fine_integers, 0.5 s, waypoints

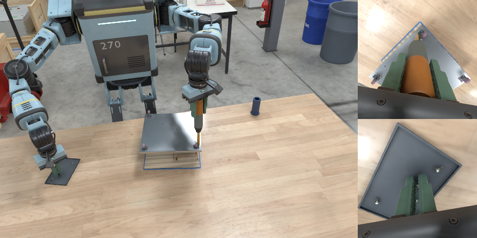R 551 -339 15, -1 0 -100, 45 -89 0, 6. L 624 259 288, 0 0 -100, 38 -93 0, 34. Base. Camera 1445 56 927, -77 12 -62, 18 98 -4
55061,-33918,1522,-30556,-7287,102,621,62430,25926,28779,-30800,-6029,-70,3435,0,0,0

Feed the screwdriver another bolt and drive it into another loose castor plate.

55966,-33599,1605,-30561,-7292,79,2021,62406,25839,28277,-30827,-6031,30,89,12,9,0
